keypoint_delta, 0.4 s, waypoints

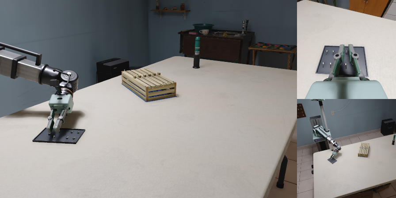R -320 411 841, -3 42 -91, -100 0 3, 11. Base. Camera 449, 0 35 94, 100 1 0

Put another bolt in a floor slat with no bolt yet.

R504518499496500500496500501 B500500500
